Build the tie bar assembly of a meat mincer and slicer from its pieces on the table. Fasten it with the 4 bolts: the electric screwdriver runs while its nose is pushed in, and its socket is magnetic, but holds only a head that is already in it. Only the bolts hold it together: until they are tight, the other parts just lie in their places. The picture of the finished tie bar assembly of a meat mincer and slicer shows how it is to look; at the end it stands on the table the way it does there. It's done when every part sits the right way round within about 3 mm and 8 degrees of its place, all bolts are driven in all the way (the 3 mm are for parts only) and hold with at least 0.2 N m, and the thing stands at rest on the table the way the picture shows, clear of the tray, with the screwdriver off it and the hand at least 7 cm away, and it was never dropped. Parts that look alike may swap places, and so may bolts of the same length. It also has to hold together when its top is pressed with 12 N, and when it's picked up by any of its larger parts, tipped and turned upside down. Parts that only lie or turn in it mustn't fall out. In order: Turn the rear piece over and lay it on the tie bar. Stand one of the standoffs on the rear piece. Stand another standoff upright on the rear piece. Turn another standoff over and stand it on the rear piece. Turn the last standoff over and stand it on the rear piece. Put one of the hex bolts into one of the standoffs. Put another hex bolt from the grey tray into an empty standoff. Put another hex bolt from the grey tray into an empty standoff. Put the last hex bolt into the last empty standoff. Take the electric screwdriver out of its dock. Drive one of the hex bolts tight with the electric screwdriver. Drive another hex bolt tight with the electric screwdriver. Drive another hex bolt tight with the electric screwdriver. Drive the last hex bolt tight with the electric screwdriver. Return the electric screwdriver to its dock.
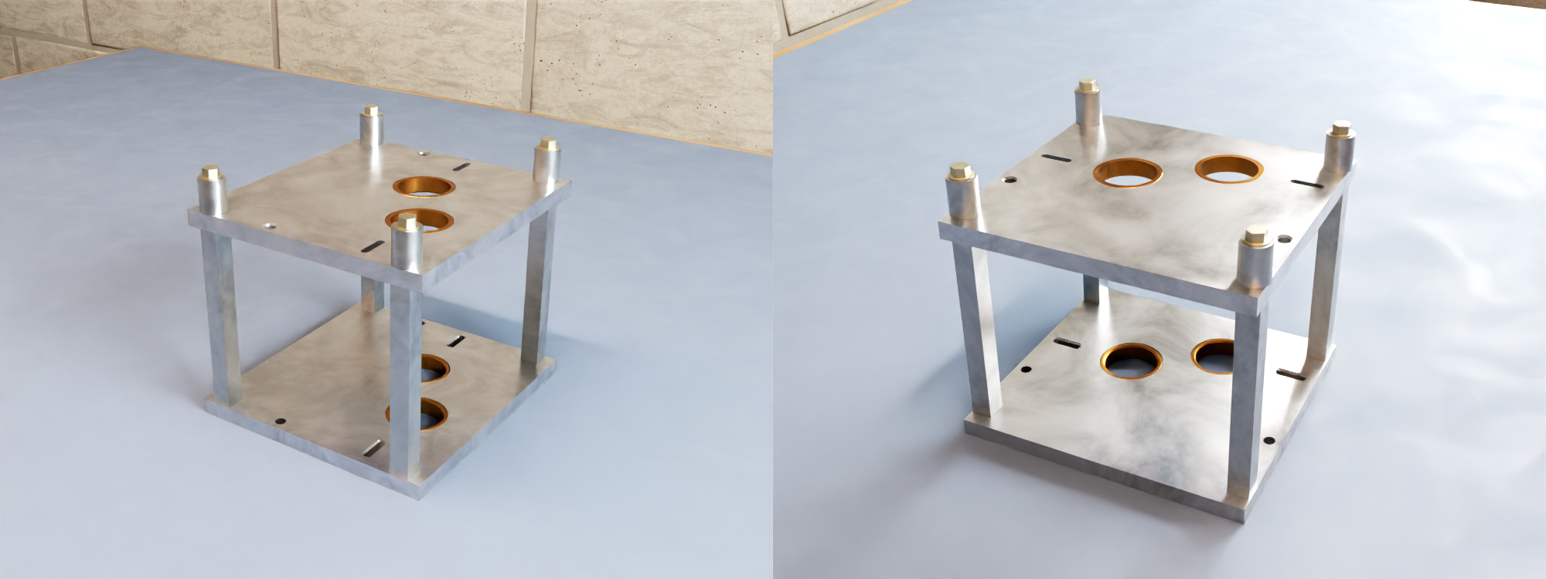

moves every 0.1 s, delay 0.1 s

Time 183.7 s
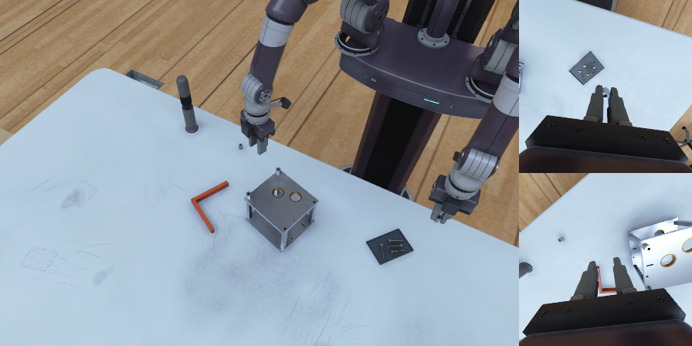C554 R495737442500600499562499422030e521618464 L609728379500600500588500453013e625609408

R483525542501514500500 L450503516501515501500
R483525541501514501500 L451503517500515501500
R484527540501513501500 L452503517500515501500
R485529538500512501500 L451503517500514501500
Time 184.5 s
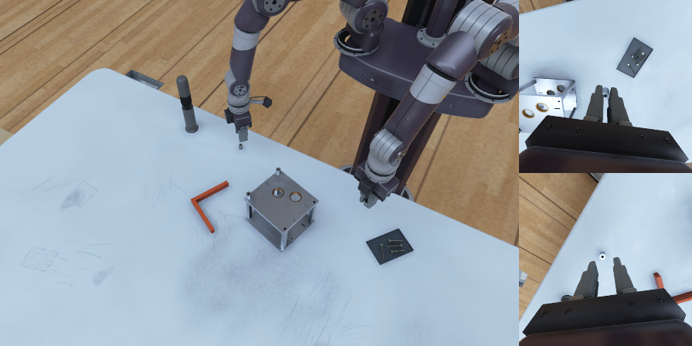C554 R482760473501600500531499405030e503637480 L567731392501600501561500421013e600619417

R500505503500501500500 L452506513500510501500
L453509513500509501500
R501499501 L460510512500508501500
L469511511500506502500
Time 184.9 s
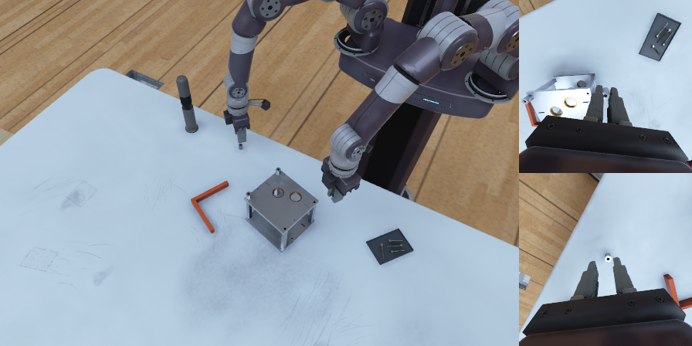C554 R481764475502600500528500404030e501640481 L546734397502600501549500413013e589628421

L480510508500504502500
L489507505
L496504502
L499501501
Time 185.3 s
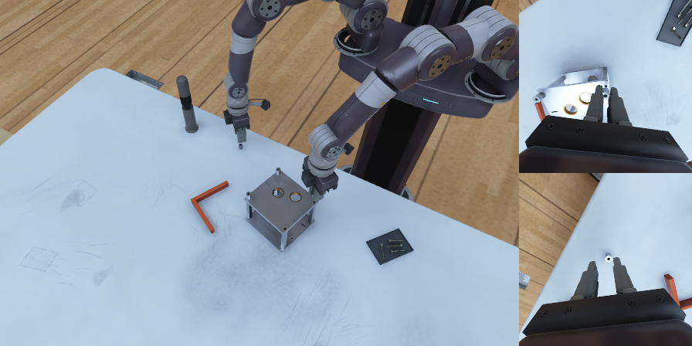C554 R481764475501600500529500404030e501640482 L536739400501600501544501410013e584636423

hold
hold
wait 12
L502500500
L502501500
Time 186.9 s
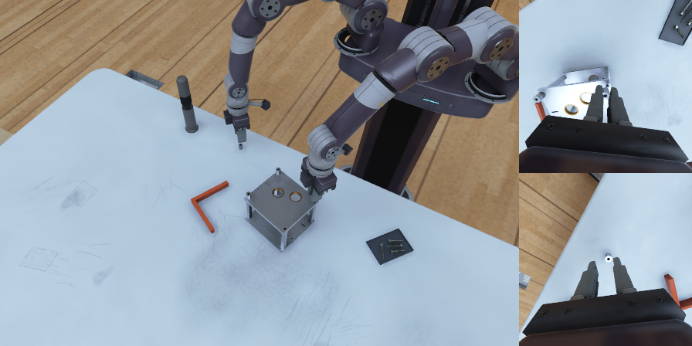C554 R481764475501600500529500404030e501640482 L535739400500600501544501410013e584637423

L503503500
L503504500
L503504500
L502503500
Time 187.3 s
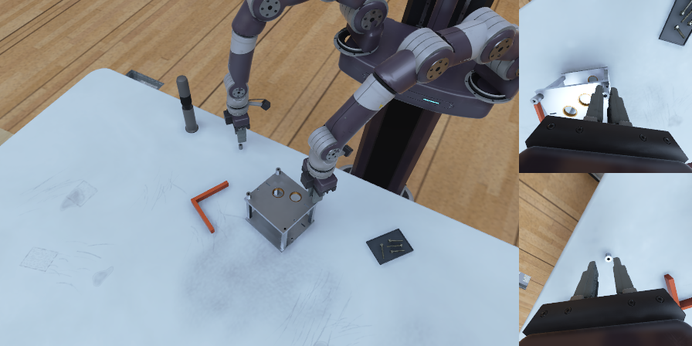C554 R481764475501600500529500404030e501640482 L536741400500600501544501410013e584638423

L502503500
L502503500
L502503500
L501503500
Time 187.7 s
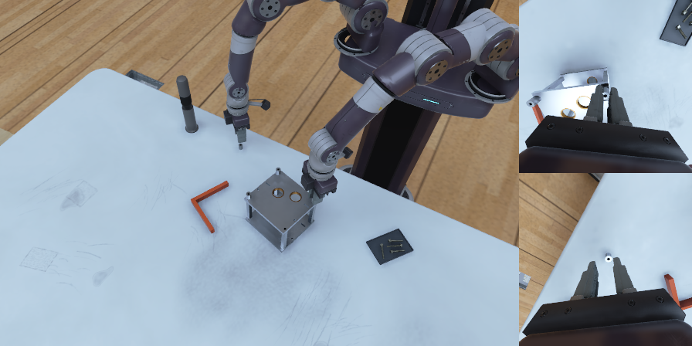C554 R481764475501600500529500404030e501640482 L536742400500600501544501410013e583639422

L501502500
L501502501
L502499500
hold
